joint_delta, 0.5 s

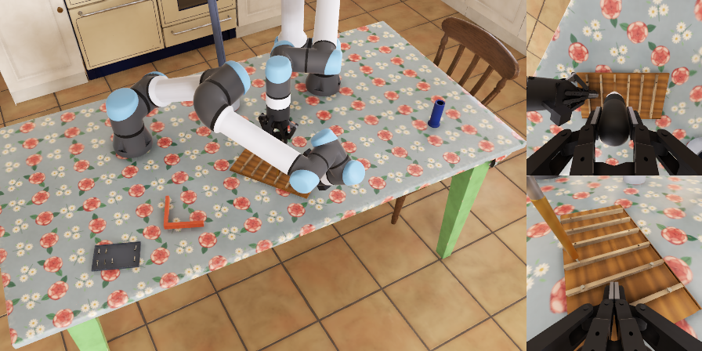R joints 32 64 40 54 79 9, 514 75 792, -73 -24 -64, -31 95 0, 0. L joints 33 14 95 110 90 -19, 474 -1 970, 2 0 -100, -79 -62 -1, 36. Camera 1603 -565 2151, -62 28 -73, 42 91 -1

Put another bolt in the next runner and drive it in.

R500499507508500500500 L501502508511500500491
